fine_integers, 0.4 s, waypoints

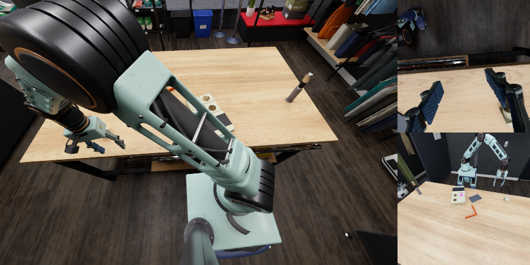R 261 494 881, -1 -1 -100, -16 99 -1, 78. Base. Camera -14 129 1427, 50 -5 -87, -9 -100 0
26061,49418,88083,2514,-31235,130,7805,0,0,0

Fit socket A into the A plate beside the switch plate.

36751,59243,87153,2945,-33849,-338,7806,0,31,0
